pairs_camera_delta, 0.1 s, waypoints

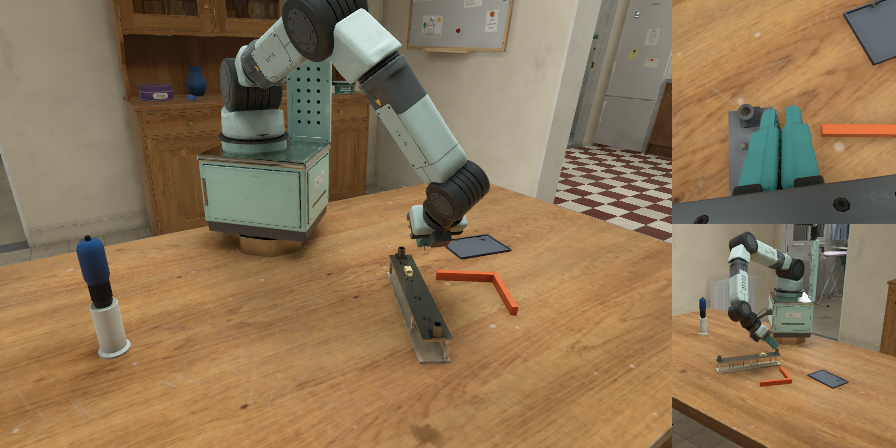R 181 30 855, -4 37 93, 99 -9 7, 6. Camera 472, 2 -92 -40

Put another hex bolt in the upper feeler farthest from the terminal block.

position x=-14 y=+23 z=-59 rotation rx=+7.0 ry=+22.2 rz=+10.3 grip=-6
